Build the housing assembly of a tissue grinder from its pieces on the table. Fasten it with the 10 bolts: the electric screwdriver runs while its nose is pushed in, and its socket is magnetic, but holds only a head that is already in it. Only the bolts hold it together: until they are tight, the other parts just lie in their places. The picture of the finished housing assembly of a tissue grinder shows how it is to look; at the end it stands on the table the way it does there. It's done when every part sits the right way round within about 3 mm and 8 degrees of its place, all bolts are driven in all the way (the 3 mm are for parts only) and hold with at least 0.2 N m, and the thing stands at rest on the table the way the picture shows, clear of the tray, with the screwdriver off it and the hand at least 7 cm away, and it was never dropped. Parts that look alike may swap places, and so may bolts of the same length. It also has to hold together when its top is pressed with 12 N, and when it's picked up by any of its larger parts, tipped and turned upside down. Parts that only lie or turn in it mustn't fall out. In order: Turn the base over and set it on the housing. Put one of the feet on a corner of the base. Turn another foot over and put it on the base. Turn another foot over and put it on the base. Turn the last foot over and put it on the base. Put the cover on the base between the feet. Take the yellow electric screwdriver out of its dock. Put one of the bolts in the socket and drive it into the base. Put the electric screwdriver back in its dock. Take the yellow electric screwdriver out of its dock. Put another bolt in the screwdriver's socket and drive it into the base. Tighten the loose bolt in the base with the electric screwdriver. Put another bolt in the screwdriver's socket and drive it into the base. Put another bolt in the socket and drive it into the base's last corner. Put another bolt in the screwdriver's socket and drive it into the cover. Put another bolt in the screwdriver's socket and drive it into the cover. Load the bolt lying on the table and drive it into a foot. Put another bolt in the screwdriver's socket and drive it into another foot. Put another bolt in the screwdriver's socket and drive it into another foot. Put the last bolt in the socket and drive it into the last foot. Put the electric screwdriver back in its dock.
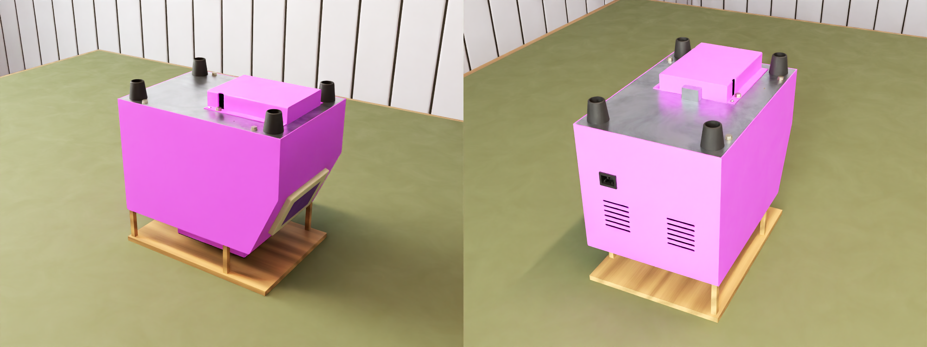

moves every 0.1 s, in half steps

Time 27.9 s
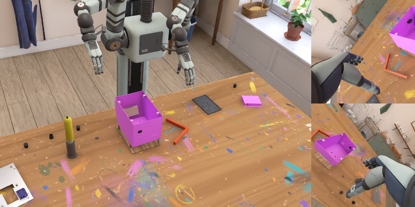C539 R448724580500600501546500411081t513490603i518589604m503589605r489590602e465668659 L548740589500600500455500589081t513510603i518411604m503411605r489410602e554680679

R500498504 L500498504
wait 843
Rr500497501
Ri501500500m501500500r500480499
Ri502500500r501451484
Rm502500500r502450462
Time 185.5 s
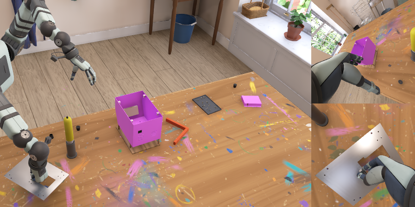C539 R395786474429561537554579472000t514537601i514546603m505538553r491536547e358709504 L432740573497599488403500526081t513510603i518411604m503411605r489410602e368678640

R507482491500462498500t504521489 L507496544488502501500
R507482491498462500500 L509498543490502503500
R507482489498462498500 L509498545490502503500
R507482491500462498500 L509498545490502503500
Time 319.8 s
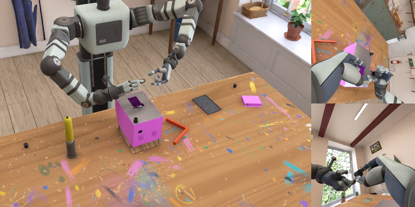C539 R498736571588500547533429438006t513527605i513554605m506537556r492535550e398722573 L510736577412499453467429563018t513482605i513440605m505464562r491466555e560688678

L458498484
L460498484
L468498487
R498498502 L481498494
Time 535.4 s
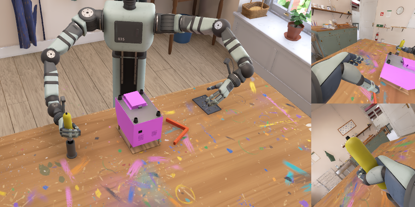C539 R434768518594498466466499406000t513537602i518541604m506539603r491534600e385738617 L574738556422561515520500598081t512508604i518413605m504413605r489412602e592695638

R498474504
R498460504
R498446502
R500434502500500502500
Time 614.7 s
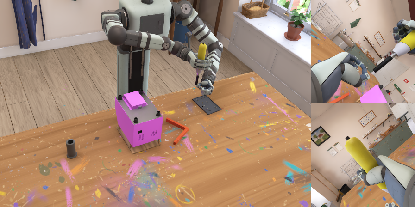C539 R576712583597498477477499403000t513538601i518542605m506539603r490537600e468697606 L568751585421479443441500581000t515465590i516455591m506463553r491464547e604760702

R508500499
R516500498
R518500498
R512500501
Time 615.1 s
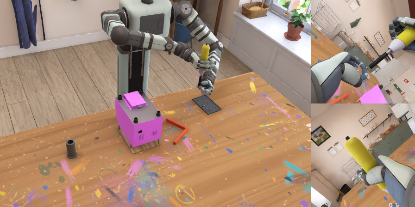C539 R579712582597498477477499403000t513538601i518542605m506539603r490537600e471697606 L568751585421479443441500581000t515465590i516455591m506463553r491464547e604760702

R506500501 L498496502
R500500502
hold
hold
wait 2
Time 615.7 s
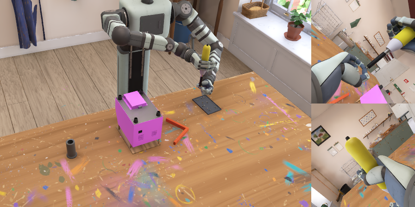C539 R580713582597498477477499403000t513538601i518542605m506539603r490537600e472697607 L568751585421479443441500581000t515465590i516455591m506463553r491464547e604760702

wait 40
R496498500
R496500500
hold
R498500502
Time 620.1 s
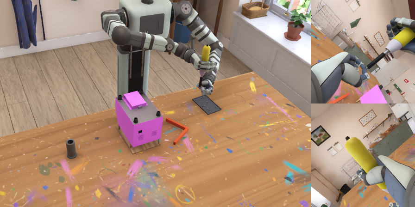C539 R580713582597498477477499403000t513538601i518542605m506539603r490537600e472697607 L568751585421479443441500581000t515465590i516455591m506463553r491464547e604760702

hold
R496500502
hold
hold
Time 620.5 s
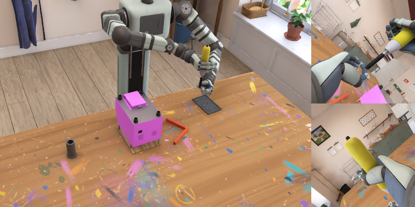C539 R580714582597498477477499403000t513538601i518542605m506539603r490537600e473697607 L568751585421479443441500581000t515465590i516455591m506463553r491464547e604760702

hold
R498496502
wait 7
R496498502
hold
hold
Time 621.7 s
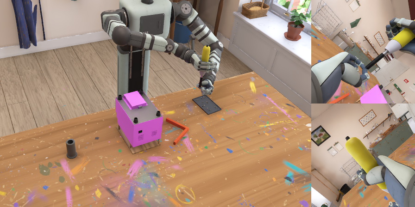C539 R580714582597498477477499403000t513538601i518542605m506539603r490537600e473697607 L568751585421479443441500581000t515465590i516455591m506463553r491464547e604760702

hold
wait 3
R498494500
R498490500
R496488502
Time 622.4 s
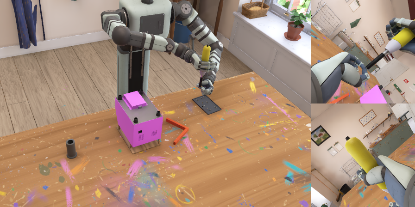C539 R580714582597498477477499403000t513538601i518542605m506539603r490537600e473697607 L568751585421479443441500581000t515465590i516455591m506463553r491464547e604760702

R496490502
hold
hold
hold
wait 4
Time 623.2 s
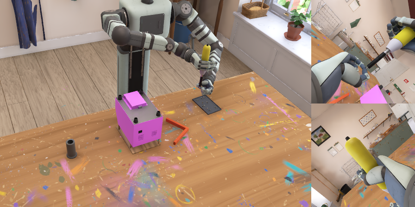C539 R580713582597498477477499403000t513538601i518542605m506539603r490537600e472697607 L568751585421479443441500581000t515465590i516455591m506463553r491464547e604760702

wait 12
Lt501495497
hold
hold
R496496502
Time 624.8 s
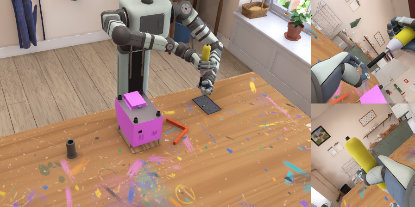C539 R580713582597498477477499403000t513538601i518542605m506539603r490537600e472697607 L568751585421479443441500581000t515466590i516455591m506463553r491464547e604760702

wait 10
Lt500495497
hold
hold
hold
hold
hold
hold
hold
hold
hold
L498500502t500497498i501503498
Lt499500500i500501500
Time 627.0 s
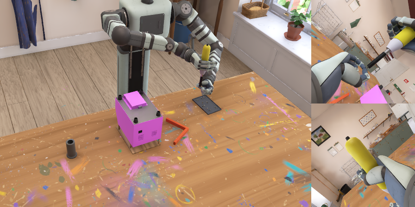C539 R580713582597498477477499403000t513538601i518542605m506539603r490537600e472697607 L568751585421479443441500581000t515466590i516455591m506463553r491464547e604760702

Lt500501500i500499500
Lt500501500
Lt501502500i500498500
Lt500504500i499496500m500501503r500501503
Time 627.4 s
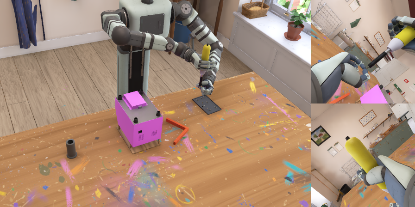C539 R580713582597498477477499403000t513538601i518542605m506539603r490537600e472697607 L568751585421479443441500581000t515467590i516454591m506463553r491464547e604760702

Lt500507500i499494500m500501506r500501504
Lt499506500i499495500m500501506r500501504
Lm500500505r500501504
Lm500500504r500501504
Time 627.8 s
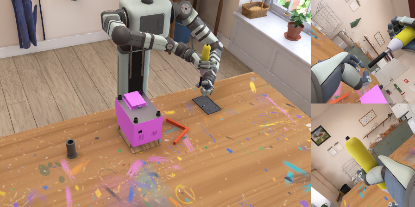C539 R580713582597498477477499403000t513538601i518542605m506539603r490537600e472697607 L568751585421479443441500581005t515473590i515448591m506464560r491465552e604760702

Li500499500m500500502r500501504
Lm500499501
hold
Lm500500501
L503500506
